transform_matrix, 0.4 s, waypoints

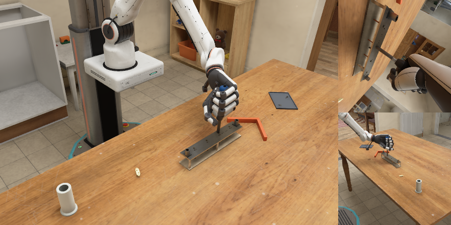R 722 -124 164, 16 -97 -18, 97 20 -17, 0, tips 49 91 146, 29 59 91, 8 55 93, -14 50 86, -30 49 81. Base. Camera 1228 -779 717, -60 58 -55, 69 73 1
matrix: -0.204 0.965 0.163 0.722 0.150 0.195 -0.969 -0.124 -0.967 -0.173 -0.185 0.164; gripper: 0.000; thumb: 0.049 0.091 0.146; index: 0.029 0.059 0.091; middle: 0.008 0.055 0.093; ring: -0.014 0.050 0.086; little: -0.030 0.049 0.081
base: 0.000 0.000 0.000

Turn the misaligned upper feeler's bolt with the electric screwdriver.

matrix: -0.200 0.964 0.173 0.722 0.142 0.203 -0.969 -0.124 -0.969 -0.169 -0.178 0.164; thumb: 0.049 0.093 0.145; index: 0.030 0.067 0.084; middle: 0.008 0.062 0.083; ring: -0.015 0.061 0.077; little: -0.031 0.056 0.073
